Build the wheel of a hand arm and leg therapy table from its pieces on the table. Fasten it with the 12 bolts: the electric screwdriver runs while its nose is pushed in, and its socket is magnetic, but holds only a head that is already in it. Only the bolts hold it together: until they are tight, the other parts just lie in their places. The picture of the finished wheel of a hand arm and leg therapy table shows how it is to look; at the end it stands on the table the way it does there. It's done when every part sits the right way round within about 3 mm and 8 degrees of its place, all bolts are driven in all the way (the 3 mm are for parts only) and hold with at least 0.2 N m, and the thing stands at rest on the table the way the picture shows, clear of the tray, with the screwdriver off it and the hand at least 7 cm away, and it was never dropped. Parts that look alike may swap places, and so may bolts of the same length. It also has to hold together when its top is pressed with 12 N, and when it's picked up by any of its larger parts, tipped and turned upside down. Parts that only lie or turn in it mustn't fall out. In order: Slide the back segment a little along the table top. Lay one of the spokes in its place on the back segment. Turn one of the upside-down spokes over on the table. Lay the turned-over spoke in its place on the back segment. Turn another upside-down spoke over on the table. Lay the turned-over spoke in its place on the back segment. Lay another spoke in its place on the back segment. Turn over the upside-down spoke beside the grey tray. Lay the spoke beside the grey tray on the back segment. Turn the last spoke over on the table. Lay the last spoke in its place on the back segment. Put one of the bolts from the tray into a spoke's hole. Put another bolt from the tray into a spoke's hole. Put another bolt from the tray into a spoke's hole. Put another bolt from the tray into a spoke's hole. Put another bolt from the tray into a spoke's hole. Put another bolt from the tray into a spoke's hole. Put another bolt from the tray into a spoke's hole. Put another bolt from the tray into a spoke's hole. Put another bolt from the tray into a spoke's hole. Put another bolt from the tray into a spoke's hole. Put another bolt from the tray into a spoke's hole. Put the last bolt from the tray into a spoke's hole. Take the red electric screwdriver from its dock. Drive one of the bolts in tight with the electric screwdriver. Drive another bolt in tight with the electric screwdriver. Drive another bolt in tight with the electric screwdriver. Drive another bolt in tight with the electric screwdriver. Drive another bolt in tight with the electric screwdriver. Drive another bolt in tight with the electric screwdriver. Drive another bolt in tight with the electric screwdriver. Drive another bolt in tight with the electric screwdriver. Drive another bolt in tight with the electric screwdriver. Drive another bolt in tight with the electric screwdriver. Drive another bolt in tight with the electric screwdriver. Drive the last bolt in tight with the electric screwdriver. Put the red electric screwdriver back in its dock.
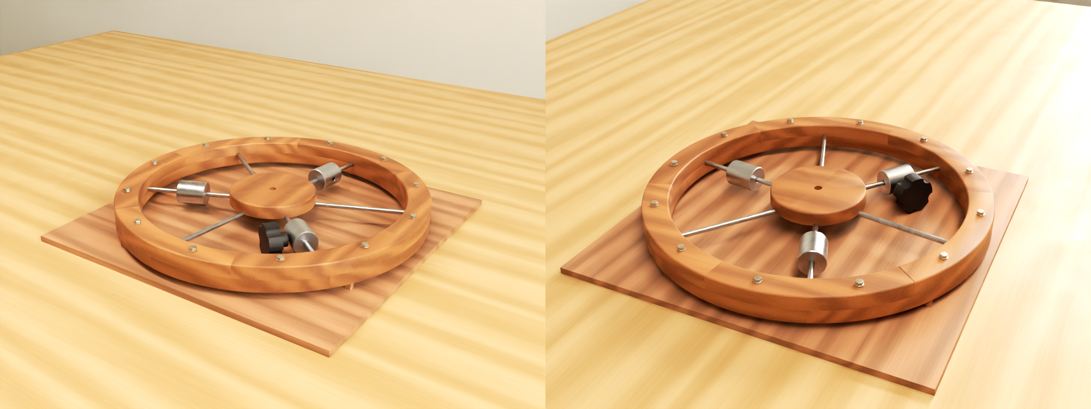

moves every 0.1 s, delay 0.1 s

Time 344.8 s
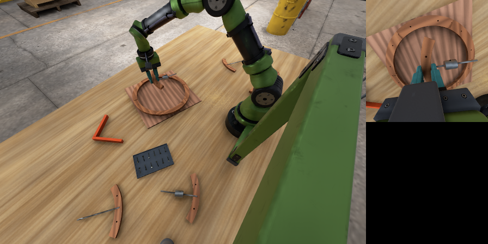C557 R458614379505600502590495543023e524526354

R459501468499500503500
R461502468499500503500
R463504469500499503500
R470506475
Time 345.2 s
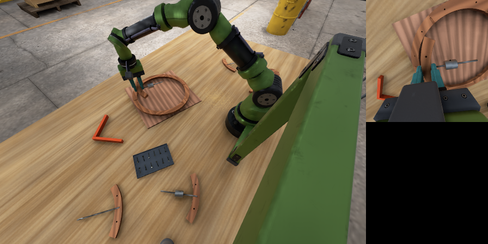C557 R444615367502600501590498543023e515534349

R480507483500500501500
R489506491
R496503497499500501500
hold
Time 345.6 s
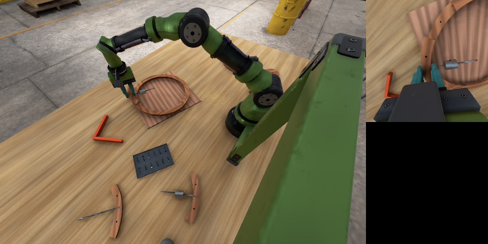C557 R438618362500600500590500543023e511539347

hold
hold
R500500500
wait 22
R502504500
R505514501
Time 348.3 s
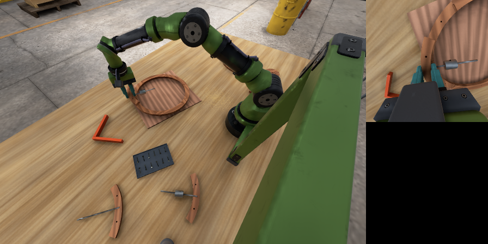C557 R438618362500600500590500544023e511539347

R507520502
R506516502
hold
hold
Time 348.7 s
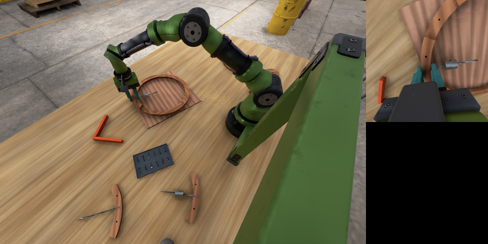C557 R440625363500600500590500544023e511539348

hold
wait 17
R500501500
R501505501
R501508501
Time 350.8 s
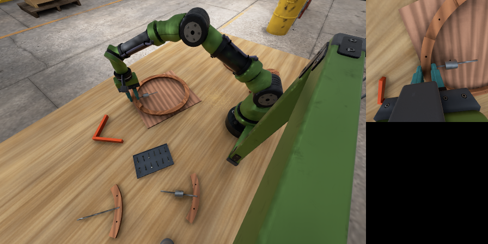C557 R441626363500600500590500544023e511539348

hold
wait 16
R500501500501500500515
hold
R500502500500500500500
